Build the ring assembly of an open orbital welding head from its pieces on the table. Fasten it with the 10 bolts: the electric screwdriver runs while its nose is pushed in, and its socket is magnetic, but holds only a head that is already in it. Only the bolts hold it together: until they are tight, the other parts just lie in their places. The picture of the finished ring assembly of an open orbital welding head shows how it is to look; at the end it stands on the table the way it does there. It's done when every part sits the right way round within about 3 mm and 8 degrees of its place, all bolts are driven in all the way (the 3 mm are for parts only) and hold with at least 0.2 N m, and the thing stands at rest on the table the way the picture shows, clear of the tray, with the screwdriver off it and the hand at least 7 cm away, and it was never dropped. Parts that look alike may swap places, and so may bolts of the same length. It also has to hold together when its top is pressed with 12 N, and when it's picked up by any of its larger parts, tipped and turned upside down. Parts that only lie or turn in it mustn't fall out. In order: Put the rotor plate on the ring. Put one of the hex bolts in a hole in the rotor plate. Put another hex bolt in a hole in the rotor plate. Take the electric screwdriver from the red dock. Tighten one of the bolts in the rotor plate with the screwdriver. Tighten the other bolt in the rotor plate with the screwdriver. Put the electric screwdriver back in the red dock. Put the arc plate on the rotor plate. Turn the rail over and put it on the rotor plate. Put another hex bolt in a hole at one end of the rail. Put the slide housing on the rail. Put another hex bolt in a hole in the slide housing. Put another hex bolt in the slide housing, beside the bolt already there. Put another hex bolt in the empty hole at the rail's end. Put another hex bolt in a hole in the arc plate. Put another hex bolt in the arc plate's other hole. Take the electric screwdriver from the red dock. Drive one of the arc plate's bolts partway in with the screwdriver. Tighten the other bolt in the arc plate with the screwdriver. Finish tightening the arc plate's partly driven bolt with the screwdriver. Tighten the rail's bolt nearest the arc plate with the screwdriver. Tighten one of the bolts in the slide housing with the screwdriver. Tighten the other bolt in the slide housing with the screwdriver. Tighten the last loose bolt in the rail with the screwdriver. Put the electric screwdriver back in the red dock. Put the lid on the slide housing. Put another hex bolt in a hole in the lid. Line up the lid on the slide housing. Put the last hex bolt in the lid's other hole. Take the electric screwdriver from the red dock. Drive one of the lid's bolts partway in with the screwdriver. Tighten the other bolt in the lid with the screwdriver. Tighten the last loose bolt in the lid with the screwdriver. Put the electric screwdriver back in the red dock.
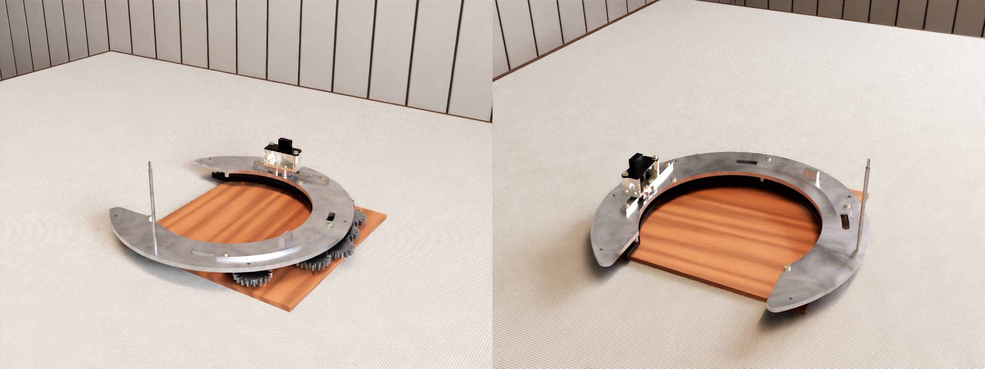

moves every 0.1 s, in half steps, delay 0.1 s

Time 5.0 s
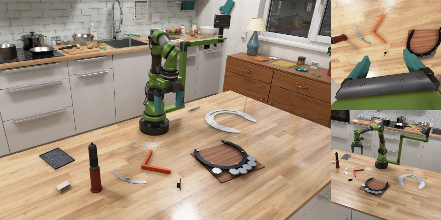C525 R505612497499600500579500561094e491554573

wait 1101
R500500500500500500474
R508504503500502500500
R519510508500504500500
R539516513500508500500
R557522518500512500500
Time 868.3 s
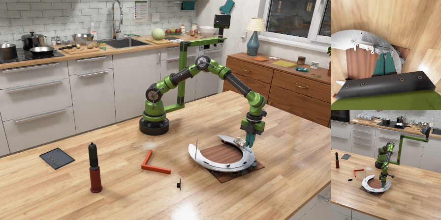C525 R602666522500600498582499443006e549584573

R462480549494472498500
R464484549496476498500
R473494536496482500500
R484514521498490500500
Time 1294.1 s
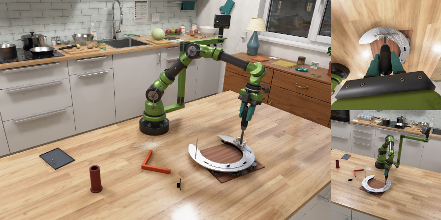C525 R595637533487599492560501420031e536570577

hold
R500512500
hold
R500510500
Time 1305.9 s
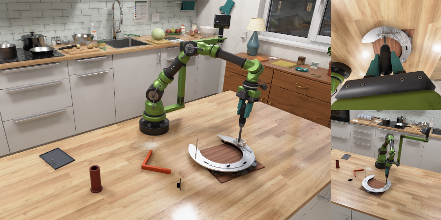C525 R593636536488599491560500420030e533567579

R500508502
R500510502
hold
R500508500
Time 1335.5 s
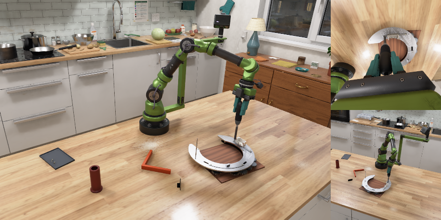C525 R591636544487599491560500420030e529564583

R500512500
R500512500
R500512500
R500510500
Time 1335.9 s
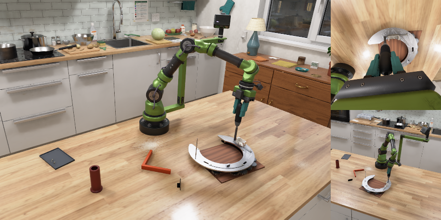C525 R591638544487599491560501420030e529565582

hold
R500508500
R500510500
hold
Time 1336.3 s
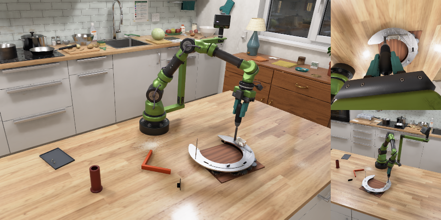C525 R591638544487599491560501420030e530565582

hold
hold
hold
R500510500
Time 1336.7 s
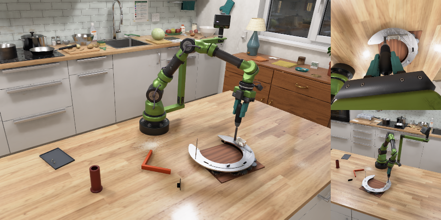C525 R591639544487599491560501420030e530565582

hold
hold
hold
hold
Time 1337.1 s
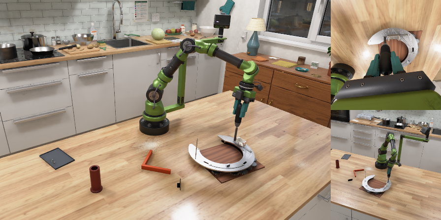C525 R591639544487599491560501420030e530565582

hold
hold
hold
hold
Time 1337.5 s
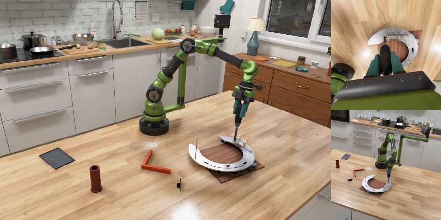C525 R591639544487599491560501420030e530565583

hold
hold
hold
hold
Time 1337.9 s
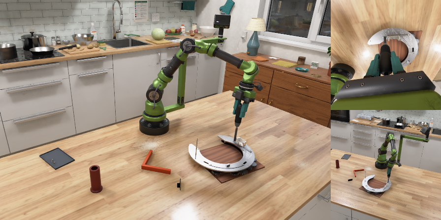C525 R591639544487599491560501420030e530565583

hold
Re495498492
R500508500
R500508500500500498500
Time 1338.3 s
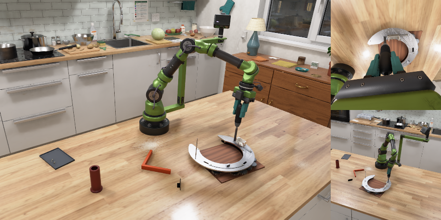C525 R591639544487599491560501420030e529565582

hold
R500508500
hold
R500508500
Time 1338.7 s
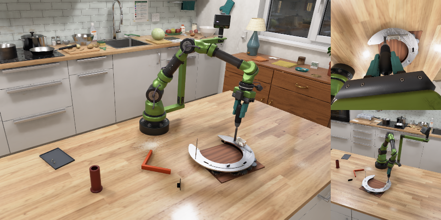C525 R591639544487599491560500420030e529565581

hold
R500508500
R500510500
hold
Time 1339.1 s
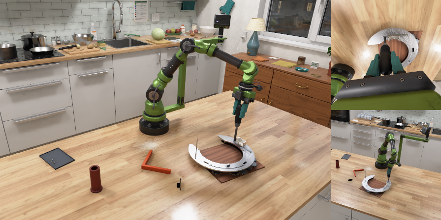C525 R591639544487599491560500420030e529565581

hold
hold
hold
hold
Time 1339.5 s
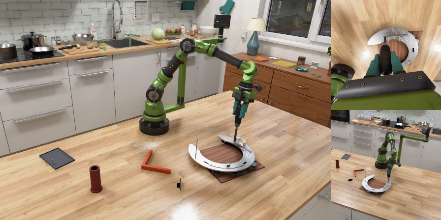C525 R591639544487599491560500420030e529565581

R500510500
hold
hold
hold
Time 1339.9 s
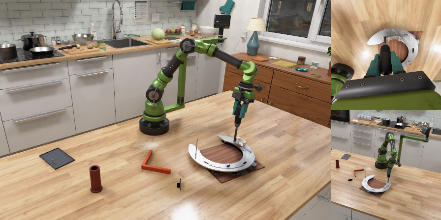C525 R591640544487599491561500421030e529565581

hold
hold
hold
R500510500
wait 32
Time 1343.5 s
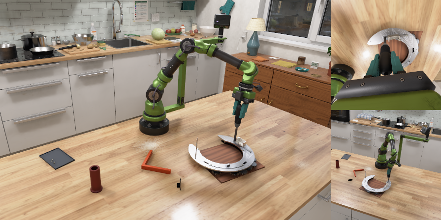C525 R591640544487599491560500420030e529565581

hold
hold
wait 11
R500504502
R500496502
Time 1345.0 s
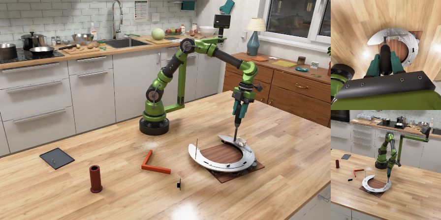C525 R591640544487599491560500420030e529565581

R500484500
R500472500
R500450500
R496442498
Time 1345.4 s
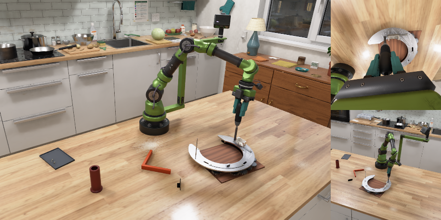C525 R591636544488599491560500420030e528564582

R477448488500498500500
R454458476500494500500
R435476463500492500500
R421492454500492500500
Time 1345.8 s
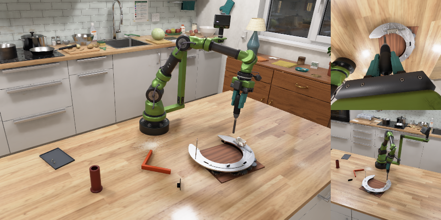C525 R585625541488599491562500421030e522561582

R414498449500492500500
R414498451500492500500
R413498459500492502500
R414500467500492502500
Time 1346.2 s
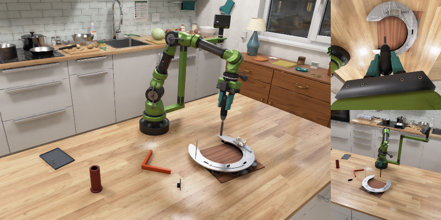C525 R567624531489599490567500426030e510556581

R422510476500492500500
R431520483500494500500
R445528488500494500500
R458532493
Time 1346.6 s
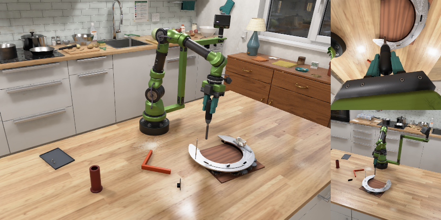C525 R549627525490599489571500430030e499554583

R472532496500498500500
R486530497
R496522498
R500514500
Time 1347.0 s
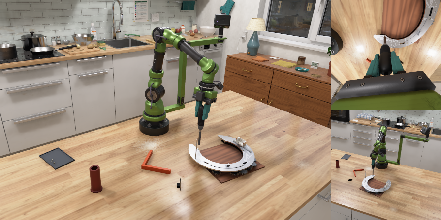C525 R543634524490599489573500431030e496553583

R500506500
hold
hold
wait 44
R500502500
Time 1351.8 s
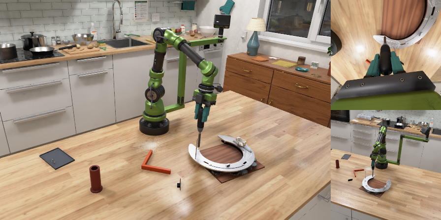C525 R542636524490599489573500431030e497553583

R500508500
R500512500
R500510500
R500508500
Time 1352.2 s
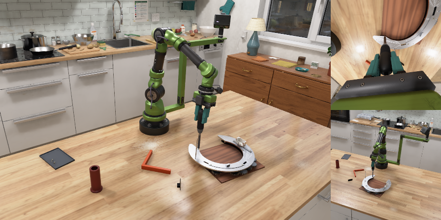C525 R542638524490599489573500431030e497553582

R500510500
R500510500
R498510500
hold
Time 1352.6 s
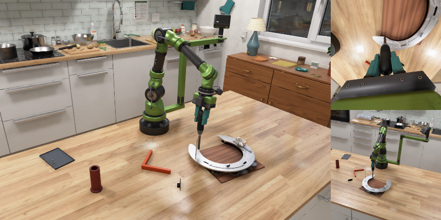C525 R543640524490599489573500431030e498554582

hold
R502508502
R500508500
R500508500
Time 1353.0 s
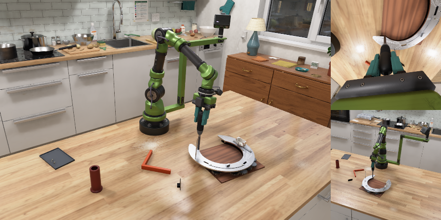C525 R542640524490599490573500431031e498554582

R500508500498500500500
hold
hold
R500508500
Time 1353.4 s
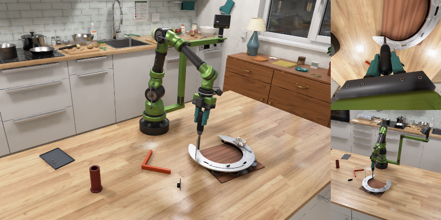C525 R542641524490599489573500431031e498554582

hold
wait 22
R500504500
R500498500
R500486500
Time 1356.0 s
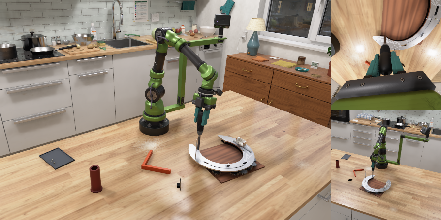C525 R542640524490599489573500431031e498554582

R500474498
R498458498
R494444496500498500500
R490434493
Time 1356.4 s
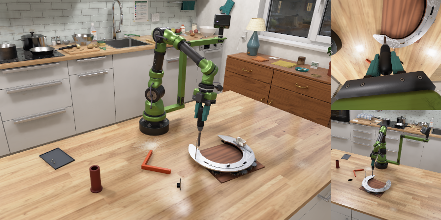C525 R542633524490599489573500431031e496553583

R489426493500496500500
R487418491500494500500
R483412489500494500500
R473414482500494502500
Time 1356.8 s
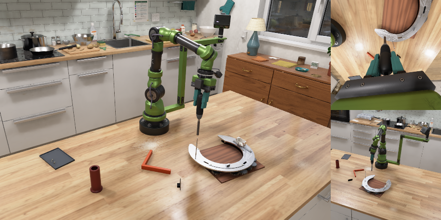C525 R539616522490599488575500434031e491553585

R460418471500494502500
R447432460500492500500
R438450449498492500500
R433468439498492500500
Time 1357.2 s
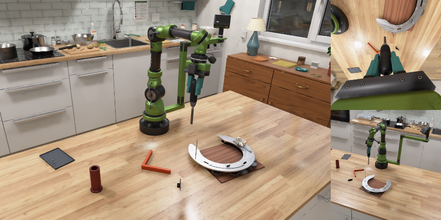C525 R529600515491599488579500438031e490553585

R429482432500492500500
R427492432500492500500
R423496436500492502500
R418498440498494502500
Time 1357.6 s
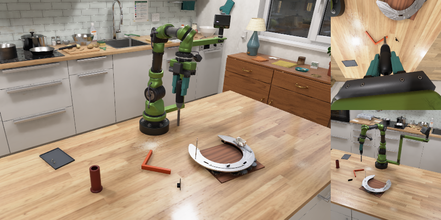C525 R513597500492599488582500443031e493553581

R418500443498494500500
R418500447500494500500
R416500449500494502500
R413498453500494502500e500512452
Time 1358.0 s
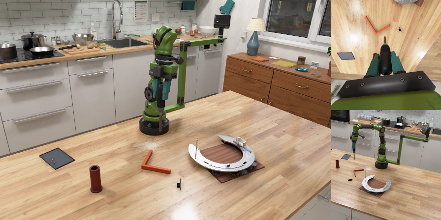C525 R494597488492599488585500447031e497555573

R409496455498494500500
R409496457498496500500
R411498457500496500500
R411500457500494502500
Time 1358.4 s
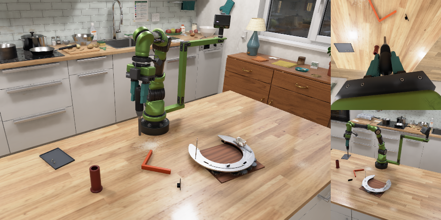C525 R474596478493599487587500450031e496558561

R411500459500494502500
R411504461498494500500
R411512461498494500500
R415526459500494502500
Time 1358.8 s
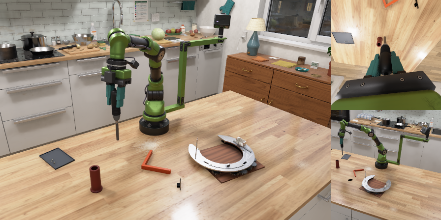C525 R454597470494599487589500454031e488566546

R419540460500492502500
R434558467498490500500
R454574474498490500500
R475580482
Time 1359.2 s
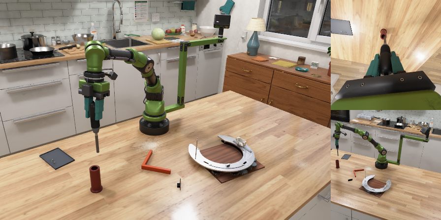C525 R438608462494599486592500460031e477575535

R489574491498498502500
R498562496
R504550498500498500500
R504536500
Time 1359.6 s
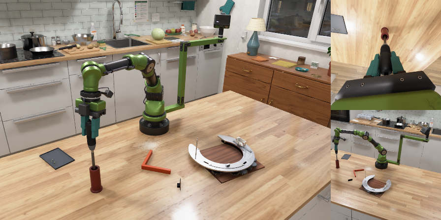C525 R435624460494599485593500462031e478576535

R502522502
R502512500
R502504500
hold
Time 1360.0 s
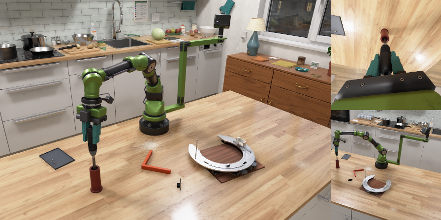C525 R435629460494599485593500463031e479575535

hold
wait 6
R500502500
R500510498
R500518498
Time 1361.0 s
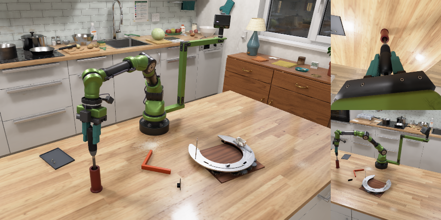C525 R435629460494599485593500463031e479575535

R500530500
R498540502
R500540502
R500536502
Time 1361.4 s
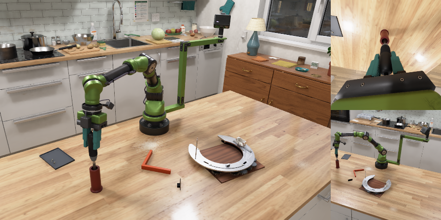C525 R435636460494599485593500463031e480576534

R500532500
R500526500
R500520500
R500516500
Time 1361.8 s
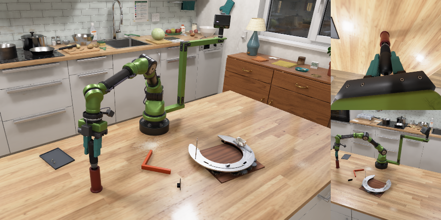C525 R435643460494599485593500463031e480577533

R500512500
R500506500
R500502500
hold
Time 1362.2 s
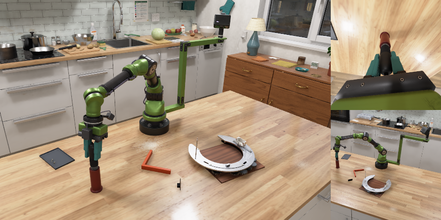C525 R435646460494599485593500463031e480577533

hold
hold
hold
R500500500500500500521
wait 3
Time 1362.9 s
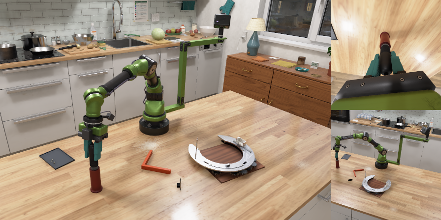C525 R435647460494599485593500463031e480577533

hold
hold
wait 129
R500494500500500500515
R500482502
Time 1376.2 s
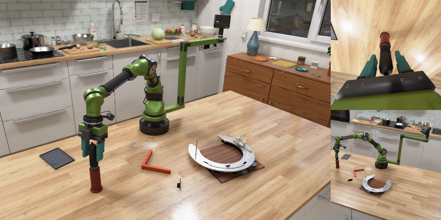C525 R435646460494599485593500463052e480577533

R500464504
R500444504e504492506
R506430504500496500500
R522426504498488500500
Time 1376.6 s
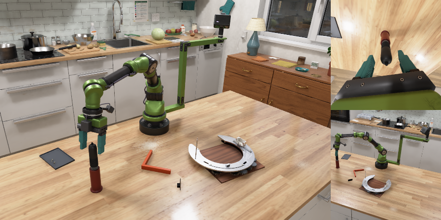C525 R435637461494599485593500463067e480576534

R540440505496476502500
R558470506492462503500
R568492507492454503500
R572500508492454501500
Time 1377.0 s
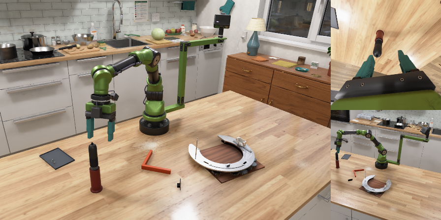C525 R445627462496598480599500485067e483570541

R572502506490454499500
R572500508490452499500
R571498510490452499500
R570498507492454497500
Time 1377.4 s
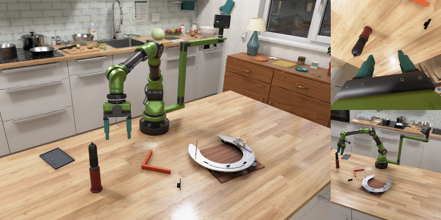C525 R461627463505596473598501521067e487563550

R570500507492454497500
R570502507492452495500
R570502507492452495500
R568498507492454493500
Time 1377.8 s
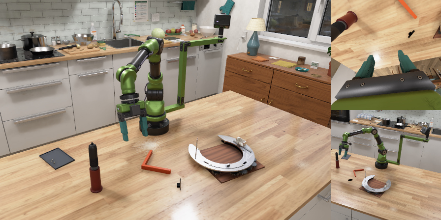C525 R477627465518594471584501555067e488560555

R568502507492454493500
R568510507492454493500
R568522505495454492500
R566542505497456492500
